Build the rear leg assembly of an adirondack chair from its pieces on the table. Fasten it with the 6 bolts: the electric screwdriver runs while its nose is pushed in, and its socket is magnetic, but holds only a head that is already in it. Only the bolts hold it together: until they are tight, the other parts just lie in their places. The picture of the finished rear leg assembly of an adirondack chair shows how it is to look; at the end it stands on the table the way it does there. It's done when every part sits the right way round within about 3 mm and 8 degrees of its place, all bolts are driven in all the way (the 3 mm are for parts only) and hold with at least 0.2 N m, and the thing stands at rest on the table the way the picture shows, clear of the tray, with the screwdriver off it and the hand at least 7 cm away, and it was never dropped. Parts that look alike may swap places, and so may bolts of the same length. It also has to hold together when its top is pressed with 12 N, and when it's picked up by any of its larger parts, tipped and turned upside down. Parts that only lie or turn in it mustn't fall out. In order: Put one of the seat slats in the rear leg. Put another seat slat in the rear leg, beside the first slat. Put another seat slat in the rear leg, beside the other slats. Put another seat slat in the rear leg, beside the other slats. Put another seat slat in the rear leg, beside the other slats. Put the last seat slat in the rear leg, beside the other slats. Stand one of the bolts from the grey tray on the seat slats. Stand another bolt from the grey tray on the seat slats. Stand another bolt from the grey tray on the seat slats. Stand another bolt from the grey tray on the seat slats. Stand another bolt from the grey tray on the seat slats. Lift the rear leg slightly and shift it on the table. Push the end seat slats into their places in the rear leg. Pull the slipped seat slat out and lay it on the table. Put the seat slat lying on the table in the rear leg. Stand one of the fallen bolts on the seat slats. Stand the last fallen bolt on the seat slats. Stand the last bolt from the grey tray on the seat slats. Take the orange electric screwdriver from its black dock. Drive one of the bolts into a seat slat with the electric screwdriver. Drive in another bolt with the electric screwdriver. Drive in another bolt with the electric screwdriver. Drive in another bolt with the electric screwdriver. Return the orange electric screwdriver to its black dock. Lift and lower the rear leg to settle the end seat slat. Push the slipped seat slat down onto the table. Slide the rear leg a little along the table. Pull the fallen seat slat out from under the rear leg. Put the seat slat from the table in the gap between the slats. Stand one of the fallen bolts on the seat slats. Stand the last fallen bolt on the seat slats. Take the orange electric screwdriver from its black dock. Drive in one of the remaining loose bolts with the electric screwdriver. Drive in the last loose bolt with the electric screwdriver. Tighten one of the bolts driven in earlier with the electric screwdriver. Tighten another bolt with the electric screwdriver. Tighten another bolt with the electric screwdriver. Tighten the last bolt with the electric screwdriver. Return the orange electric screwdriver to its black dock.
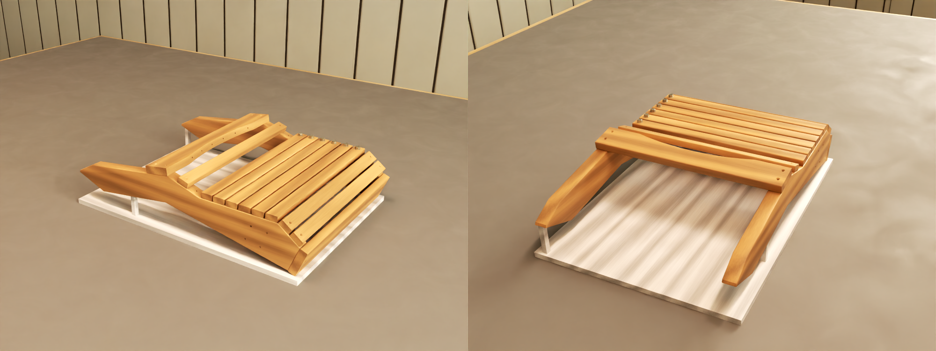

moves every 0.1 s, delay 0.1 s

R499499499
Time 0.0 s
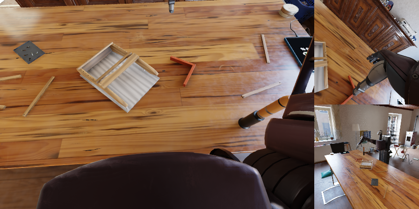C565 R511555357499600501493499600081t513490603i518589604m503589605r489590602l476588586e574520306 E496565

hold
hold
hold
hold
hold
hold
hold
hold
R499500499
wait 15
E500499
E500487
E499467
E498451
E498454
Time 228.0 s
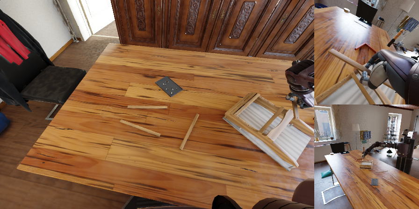C554 R642615338513596524588500453005t515526590i515548592m506538553r491536547l482535543e609549275 E496553

R454513507503513504500e484491525
R457513506503513504500
R463515504502511503500e485499520
R472517503501508502500
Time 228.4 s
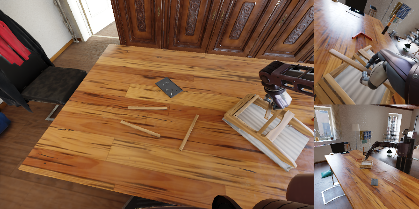C554 R625622342513596526578506438005t515526590i515548592m506538553r491536547l482535543e604550283 E496553

R482517502501505502500
R491516500
R497511499
R499505499500500500500
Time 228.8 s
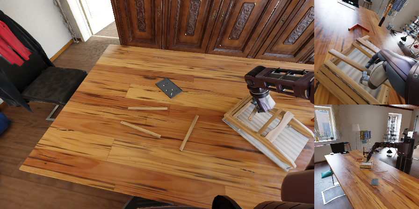C554 R617630343512596526573509432005t515526590i515548592m506538553r491536547l482535543e600552288 E496553

R499502499
hold
hold
hold
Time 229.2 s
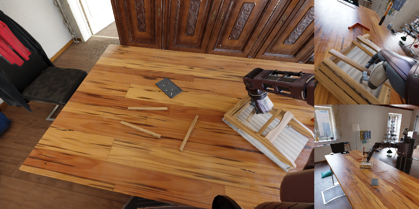C554 R617632343512596526573509432005t515526590i515548592m506538553r491536547l482535543e600553289 E496553

hold
hold
hold
hold
hold
hold
hold
hold
hold
hold
R499499500
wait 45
R499500499501500500500
R499502498502499501500
R500506498503499503500
R500509499504498504500
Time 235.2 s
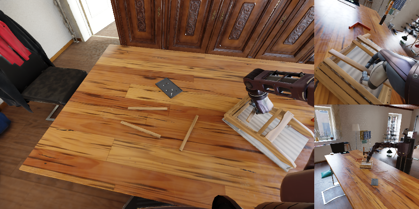C554 R617632343511595528573511433005t515526590i515548592m506538553r491536547l482535543e600554289 E496553

R499510499
R498509499
R498507500
R499505500
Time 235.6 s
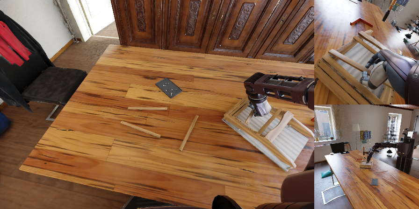C554 R617636343508595531574515434005t515526590i515548592m506538553r491536547l482535543e601555288 E496553

R499503499
R499501499
hold
hold
hold
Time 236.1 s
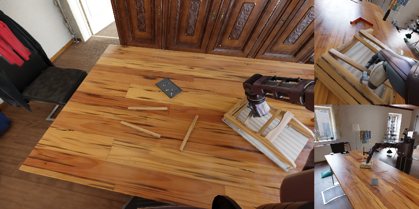C554 R617638343508595531574515434005t515526590i515548592m506538553r491536547l482535543e600556288 E496553

hold
hold
hold
hold
hold
hold
hold
hold
hold
hold
R500500499
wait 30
Rt500505498i501495497
Rt500502499i500498499
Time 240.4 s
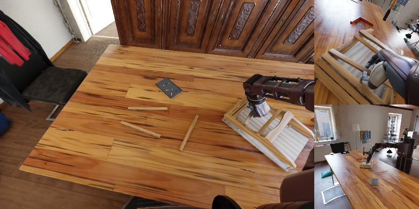C554 R617638343508595531574515434005t515526590i515548592m506538553r491536547l482535543e600556288 E496553

Rt500499500i500501500
Rt500498500i500502500
Rt500499500i500501500
Rt500497500i500503500
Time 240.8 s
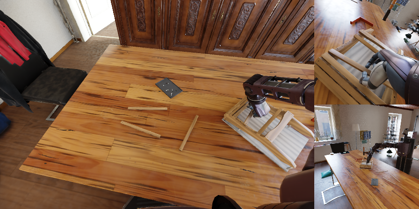C554 R617638343508595531574515434007t515525590i515550592m506538553r491536547l482535543e600556288 E496553

Rt500499500i499504500m500499503r500500501l500500501
Rt499500500m500500505r500499503l500499503
Rm500500506r500498506l501498504
Ri500501500m500500505r500499504l501499504
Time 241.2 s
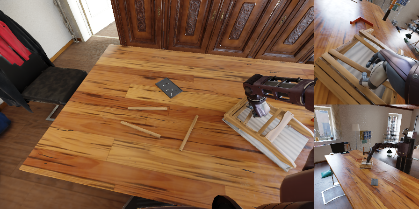C554 R617638343508595531574515434010t515523590i515553592m506537556r491535549l482534545e600556288 E496553

Rm500500504l500500503
Rm500499504r500500502l500500502
hold
Rl500500501
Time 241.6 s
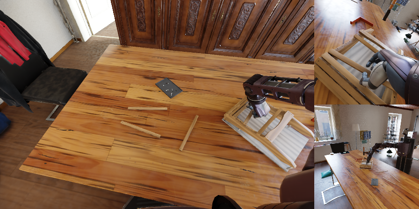C554 R617638343508595531574515434009t514524590i515554592m506537561r491534552l482533548e600556288 E496553

Rr500500502l500500501
hold
hold
Rl501500501
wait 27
R499497499
R499491499e500492500
R499483500e500483500
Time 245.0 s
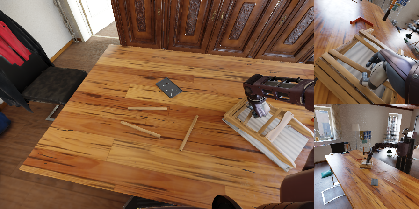C554 R617638343508595531574515434009t514524590i515554592m506536562r491534555l482533550e600556288 E496553

R499476500e499476501
R499475499e500475500
R499477499e500478500
R499487499
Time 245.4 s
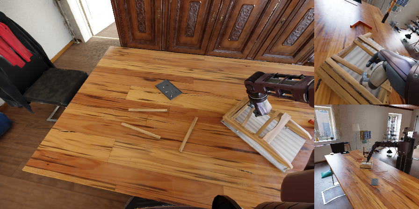C554 R617635343508595531574515434009t514524590i515554592m506536562r491534555l482533550e600553288 E496553

R499495499
hold
hold
hold
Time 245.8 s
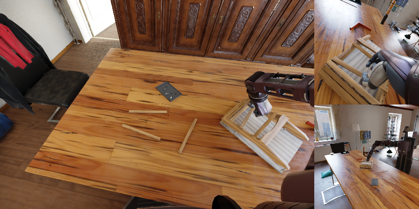C554 R617635343508595531574515434009t514524590i515554592m506536562r491534555l482533550e600553288 E496553

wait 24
R499495499
R499482499
R499474499
R499479499
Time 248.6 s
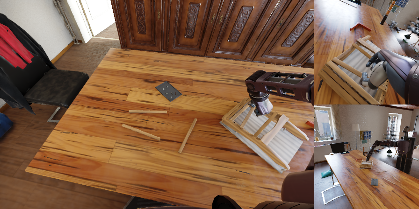C554 R617632343508595531574515434009t514524590i515554592m506536562r491534555l482533550e601552287 E496553

hold
hold
hold
hold
